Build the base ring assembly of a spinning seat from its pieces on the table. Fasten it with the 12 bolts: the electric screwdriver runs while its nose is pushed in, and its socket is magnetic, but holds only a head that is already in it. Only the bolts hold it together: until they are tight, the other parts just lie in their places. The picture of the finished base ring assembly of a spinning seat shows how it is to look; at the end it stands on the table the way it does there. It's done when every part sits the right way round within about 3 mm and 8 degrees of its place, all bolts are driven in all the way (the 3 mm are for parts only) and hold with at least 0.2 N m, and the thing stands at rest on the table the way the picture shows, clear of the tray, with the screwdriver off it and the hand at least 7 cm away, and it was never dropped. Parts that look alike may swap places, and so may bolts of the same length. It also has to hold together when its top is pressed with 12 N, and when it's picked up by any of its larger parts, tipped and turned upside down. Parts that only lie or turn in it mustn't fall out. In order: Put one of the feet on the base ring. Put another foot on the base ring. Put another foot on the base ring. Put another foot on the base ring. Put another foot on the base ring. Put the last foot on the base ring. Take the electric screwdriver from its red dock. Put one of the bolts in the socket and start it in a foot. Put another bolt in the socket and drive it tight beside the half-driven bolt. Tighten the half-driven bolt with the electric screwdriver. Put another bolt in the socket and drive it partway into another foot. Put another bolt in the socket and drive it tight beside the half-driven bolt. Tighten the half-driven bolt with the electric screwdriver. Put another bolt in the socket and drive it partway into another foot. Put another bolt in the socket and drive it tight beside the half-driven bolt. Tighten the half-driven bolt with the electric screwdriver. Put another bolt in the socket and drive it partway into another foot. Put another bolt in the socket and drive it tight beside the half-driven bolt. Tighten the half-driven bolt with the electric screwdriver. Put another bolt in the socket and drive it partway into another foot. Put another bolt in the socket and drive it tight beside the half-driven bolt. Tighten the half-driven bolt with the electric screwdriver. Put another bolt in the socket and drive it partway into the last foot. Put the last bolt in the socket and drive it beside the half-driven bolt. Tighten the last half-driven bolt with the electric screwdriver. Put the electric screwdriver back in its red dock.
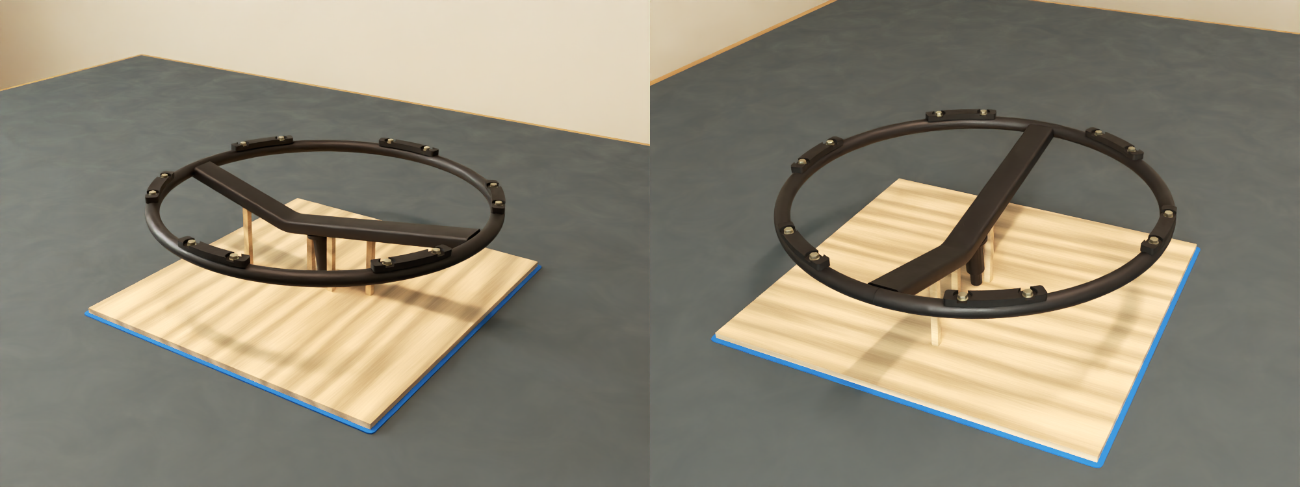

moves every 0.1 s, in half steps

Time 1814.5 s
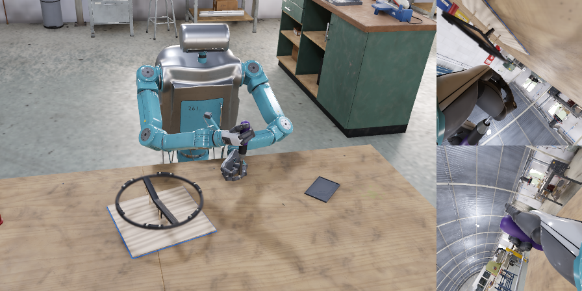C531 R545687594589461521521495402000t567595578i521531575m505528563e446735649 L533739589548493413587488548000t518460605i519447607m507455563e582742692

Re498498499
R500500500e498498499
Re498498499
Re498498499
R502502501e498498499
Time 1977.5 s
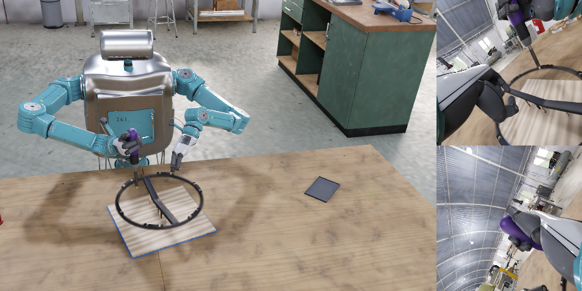C531 R450684563590457504502495400000t567595578i521531575m505528563e344693607 L471728577478594472511530595004t518467606i518439608m506456574e530719665

R427524449497514505500 L462516411485468506500
R441528461497512505500 L454520413482470504500
R460530476497508505500 L449520418478474504500
R477528488498504504500 L443520421474476502500e424528459
R489520494 L439516428468482501500
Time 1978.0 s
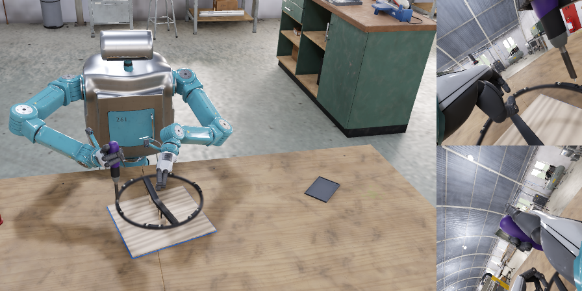C531 R439692555592460498495493400000t567595578i521531575m505528563e335697608 L458732554484586452487547587004t518467606i518439608m506456574e512726651

R497512496 L434514437465486502500
R500506500 L438510451468492501500
R502500501 L446504462470496500500
L461502475478498499500
L475502484487498500500
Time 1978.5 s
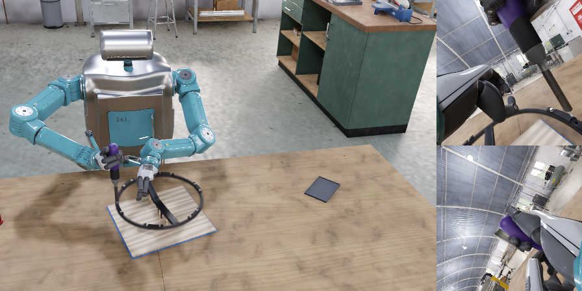C531 R438693555592460498495493400000t567595578i521531575m505528563e335698608 L445734542487572432482566573004t518467606i518439608m506456574e495733647

L488500493493500501500
L496500498
hold
hold
hold
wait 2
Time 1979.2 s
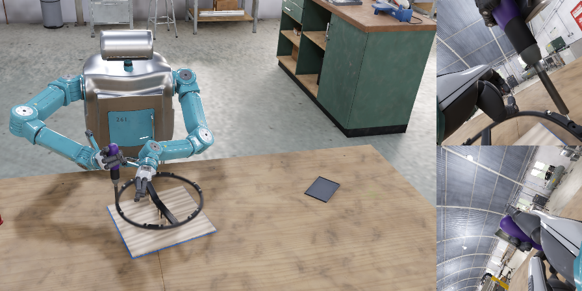C531 R439693555592460498495493400000t567595578i521531575m505528563e335698608 L444734541487570430482568572004t518467606i518439608m506456574e493734646

hold
hold
hold
hold
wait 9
R500500500
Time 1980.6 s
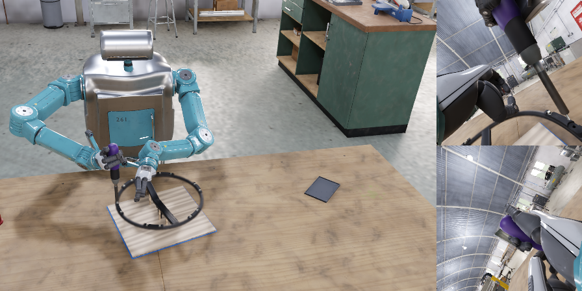C531 R438693555592460498495493400000t567595578i521531575m505528563e335698608 L444734541487570430482568572004t518467606i518439608m506456574e493734646

R499504502
R500508504
R500510504e500498500
R501508503
R502504501
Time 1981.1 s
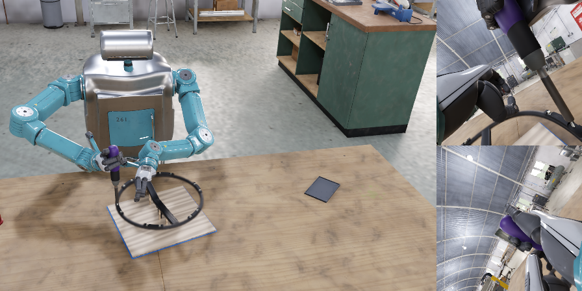C531 R438695556592460498495493400000t567595578i521531575m505528563e335699608 L444734541487570430482568572004t518467606i518439608m506456574e493734646

R500502500
R500502500
R501502498
R501502498
R500502500
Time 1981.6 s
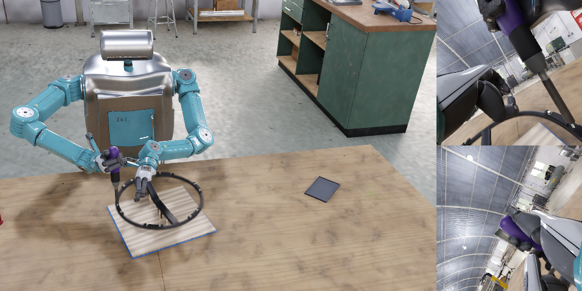C531 R439696555592460498495493400000t567595578i521531575m505527563e336699608 L444734541487570430482568572004t518467606i518439608m506456574e493734646

R500502500
R500502500
R502502501
R502502501
R500502500
R500502500
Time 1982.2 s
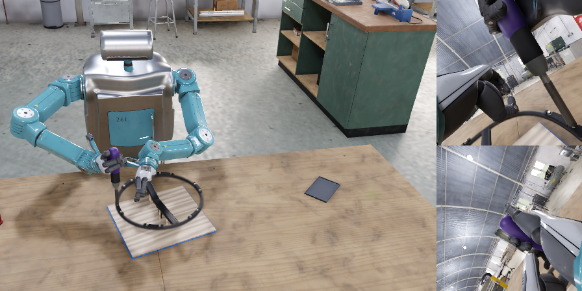C531 R439697555592460498495492400000t567595578i521531575m505527563e336700608 L444734541487570430482568572004t518467606i518439608m506456574e493734646

R500504500
R500498500
hold
hold
hold
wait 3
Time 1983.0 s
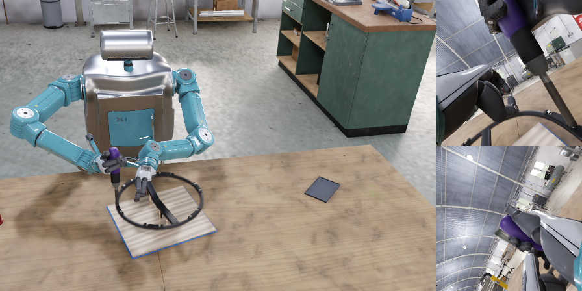C531 R438697555592460498495493400000t567595578i521531575m505527563e336700608 L444734541487570430482568572004t518467606i518439608m506456574e493734646

hold
hold
hold
hold
hold
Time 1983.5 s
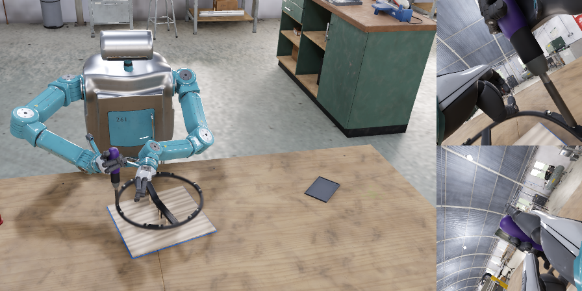C531 R438697555592460498495493400000t567595578i521531575m505527563e336700608 L444734541487570430482568572004t518467606i518439608m506456574e493734646

hold
hold
hold
hold
hold
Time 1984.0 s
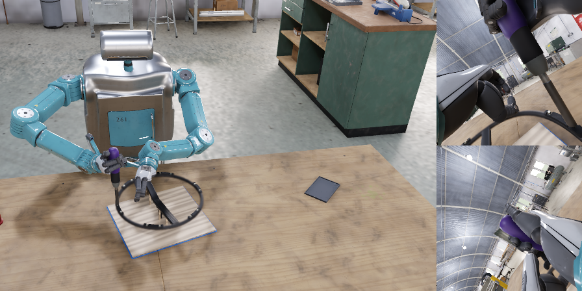C531 R438697555592460498495493400000t567595578i521531575m505527563e336700608 L444734541487570430482568572004t518467606i518439608m506456574e493734646

hold
hold
hold
hold
hold
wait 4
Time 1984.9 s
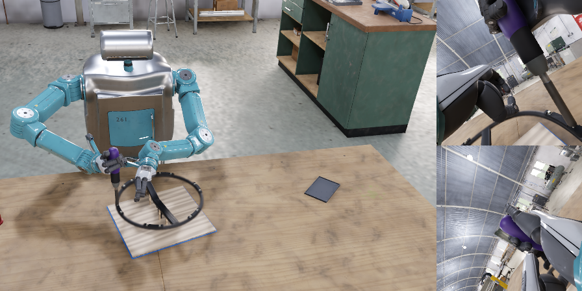C531 R438697555592460498495492400000t567595578i521531575m505527563e336700608 L444734541487570430482568572004t518467606i518439608m506456574e493734646

R500496500
R498494499
R500494500
R502498501
hold
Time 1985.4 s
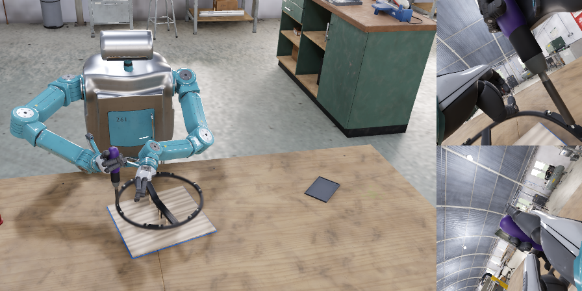C531 R438696555592460498495493400000t567595578i521531575m505527563e336700608 L444734541487570430482568572004t518467606i518439608m506456574e493734646

R501502498
R500504500
hold
R500502500
hold
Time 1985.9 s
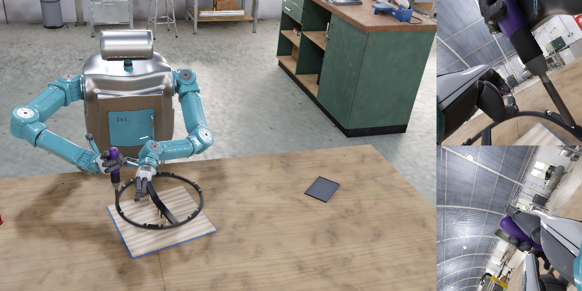C531 R439697555592460498495492400000t567595578i521531575m505527563e336700608 L444734541487570430482568572004t518467606i518439608m506456574e493734646

hold
hold
hold
hold
hold
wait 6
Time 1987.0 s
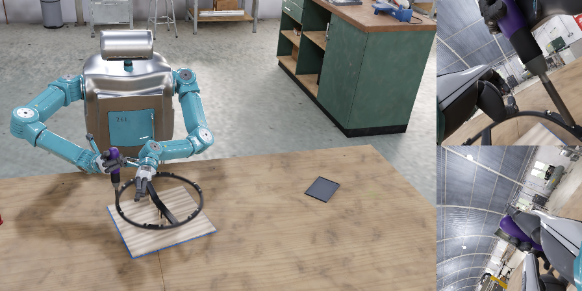C531 R439697555592460498495493400000t567595578i521531575m505527563e336700608 L444734541487570430482568572004t518467606i518439608m506456574e493734646

hold
hold
hold
hold
hold
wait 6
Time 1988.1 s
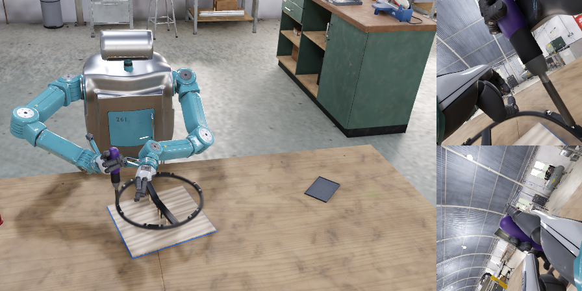C531 R439697555592460498495493400000t567595578i521531575m505527563e336700608 L444734541487570430482568572004t518467606i518439608m506456574e493734646

R498500499
hold
R496500500
hold
hold
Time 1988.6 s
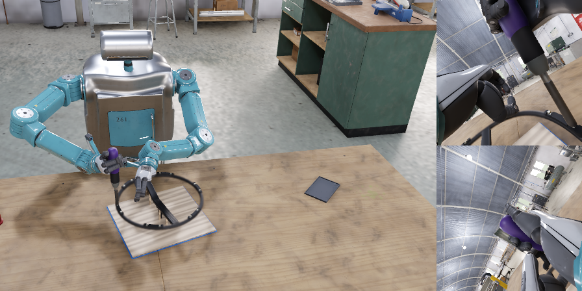C531 R438697555592460498495493400000t567595578i521531575m505527563e335700608 L444734541487570430482568572004t518467606i518439608m506456574e493734646

hold
R503500499
hold
R502500501
hold
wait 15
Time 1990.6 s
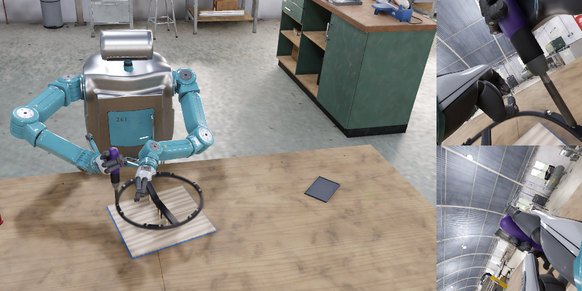C531 R438697555592460498495493400000t567595578i521531575m505527563e336700608 L444734541487570430482568572004t518467606i518439608m506456574e493734646

hold
hold
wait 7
R500502500
R500502500501500498500
R499504502
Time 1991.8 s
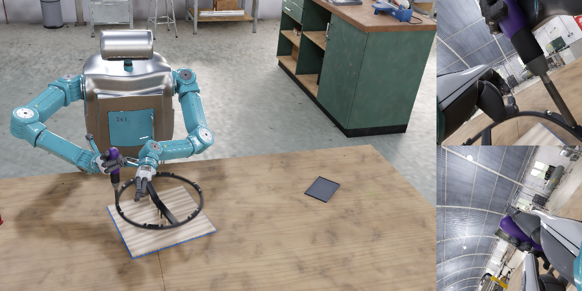C531 R438697555592460498495493400000t567595578i521531575m505527563e336700608 L444733541487570430482568572004t518467606i518439608m506456574e493734646

R499508502
R500510500
R501510498501500498500
hold
hold
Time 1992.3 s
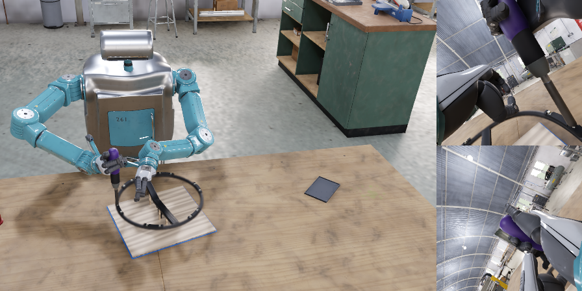C531 R438698555592460498495492400000t567595578i521531575m505527563e336701608 L444734541487570430482568572004t518467606i518439608m506456574e493734646

hold
hold
R498508499
hold
hold
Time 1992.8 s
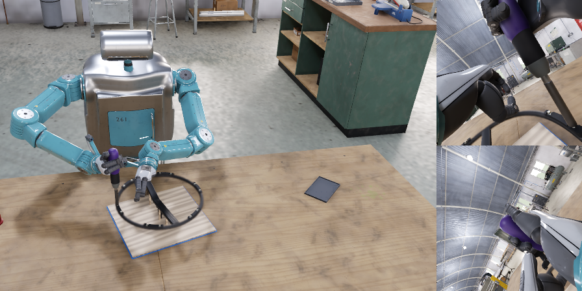C531 R438698555592460498495492400000t567595578i521531575m505527563e336701608 L444733541487570430482568572004t518467606i518439608m506456574e493734646

R500508500
hold
hold
R501510498
hold
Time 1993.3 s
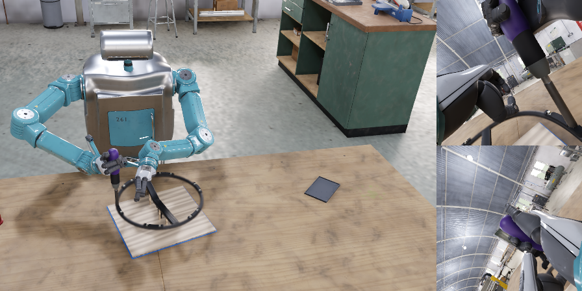C531 R438698555592460498495492400000t567595578i521531575m505527563e336701608 L444733541487570430482568572004t518467606i518439608m506456574e493734646

R500510500
hold
hold
R498510499
hold
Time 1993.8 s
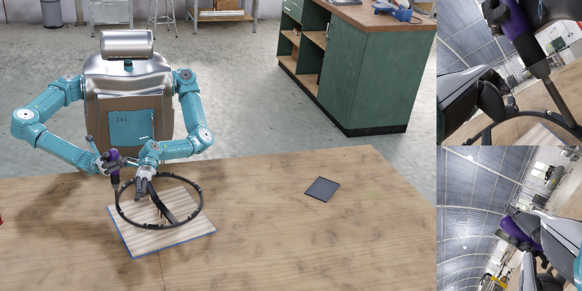C531 R438698555592460498495492400000t567595578i521531575m505527563e336701608 L444733541487570430482568572004t518467606i518439608m506456574e493734646

hold
hold
hold
R500510500
R500512500
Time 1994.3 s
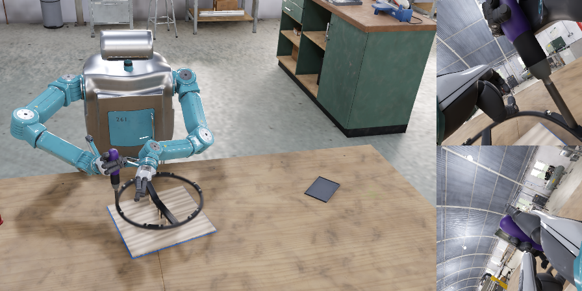C531 R438699555592460498495492400000t567595578i521531575m505527563e336701608 L444733541487570430482568572004t518467606i518439608m506456574e493734646

hold
hold
hold
hold
R501512498
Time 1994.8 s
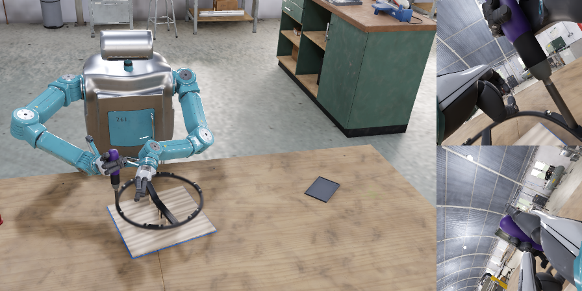C531 R438699555592460498495492400000t567595578i521531575m505527563e336702608 L444733541487570430482568572004t518467606i518439608m506456574e493734646

hold
hold
hold
hold
hold
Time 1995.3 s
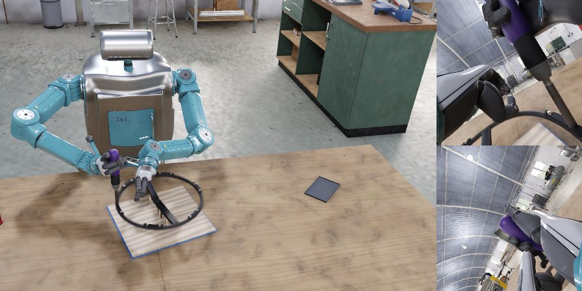C531 R438699555592460498495492400000t567595578i521531575m505527563e336702608 L444733541487570430482568572004t518467606i518439608m506456574e493734646

hold
hold
hold
hold
hold
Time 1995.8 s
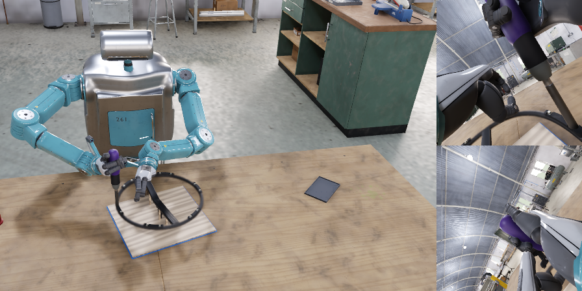C531 R438699555592460499495492400000t567595578i521530574m505527562e336702608 L444733541487570430482568572004t518467606i518439608m506456574e493734646

hold
hold
hold
hold
hold
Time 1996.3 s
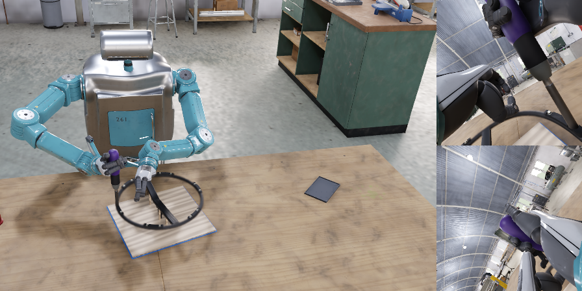C531 R438699555592460499495492400000t567595578i521531575m505527563e336702608 L444733541487570430482568571004t518467606i518439608m506456574e493734646

hold
R498508499
R498504499
R501498498
R501488498
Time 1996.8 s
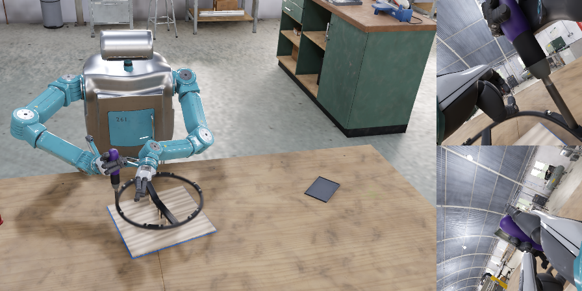C531 R438698555592460498495493400000t567595578i521531575m505527563e336701608 L444734541487570430482568572004t518467606i518439608m506456574e493734646

R501480494
R505476487
R512476477e522486494
R519490465502500501500
R521496461
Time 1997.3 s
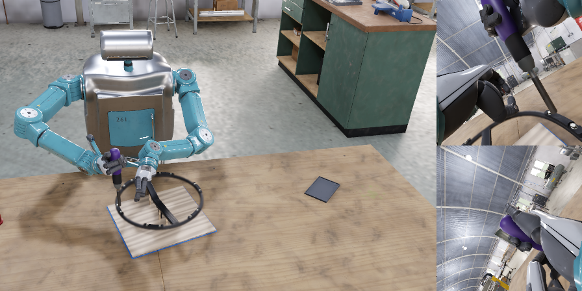C531 R441694549591459498495494400000t567595578i521531575m505527563e339700607 L444733541487570430482568572004t518467606i518439608m506456574e493734646

R516500470
R510500481
hold
hold
R500500500501500503500
